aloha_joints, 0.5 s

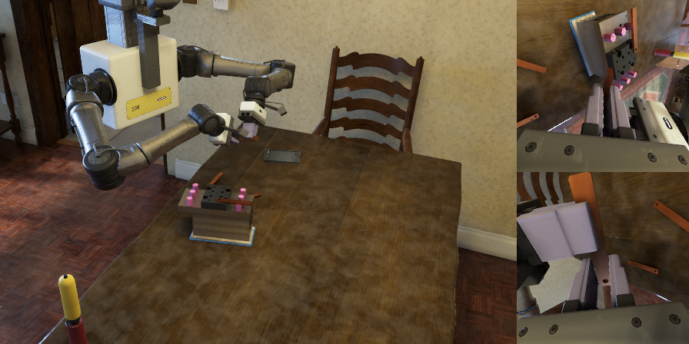R joints 74 30 -68 110 -87 59 55, 474 30 252, 1 76 -64, 33 -61 -72, 18. L joints 82 41 -75 115 -100 58 83, 522 54 266, 33 -62 -72, 1 -75 66, 5. Torso joints 499. Base. Camera 1515 -1132 1046, -54 67 -51, 77 64 4
[1.439, 0.714, -1.309, 2.001, -1.746, 1.013, 1.443, 0.06, 1.283, 0.529, -1.190, 1.925, -1.515, 1.023, 0.966, 0.19, 0.499, 0.000, 0.000, 0.000]

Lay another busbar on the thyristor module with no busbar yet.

[1.440, 0.715, -1.308, 2.000, -1.742, 1.013, 1.440, 0.23, 1.283, 0.529, -1.190, 1.926, -1.515, 1.022, 0.966, 0.07, 0.500, 0.000, 0.000, 0.000]
